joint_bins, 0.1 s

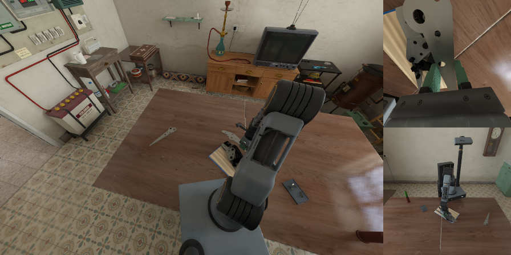R joints 36 33 121 1 26 112, 368 -223 93, 0 1 -100, 51 -86 -1, 33. Torso joints 518. Base. Camera 15 156 779, 61 -8 -78, -13 -99 0

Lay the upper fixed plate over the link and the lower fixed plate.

131 125 139 129 119 137 0 128 128 128 128
